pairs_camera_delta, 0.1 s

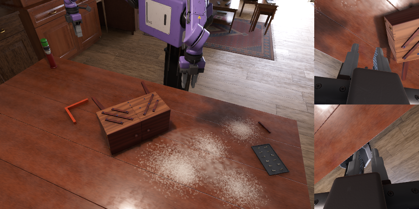R -467 -422 1170, -3 72 69, -62 -56 55, 20. L 133 -88 843, -3 73 69, -100 2 -6, 30. Base. Camera 785, 3 -72 -69

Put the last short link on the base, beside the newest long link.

R: position x=+3 y=+7 z=-8 rotation rx=-0.4 ry=-1.0 rz=-0.4 | L: position x=+12 y=+0 z=+1 rotation rx=+0.0 ry=-1.0 rz=-0.9 | base forward=+0 left=+0 turn_left=+6.8
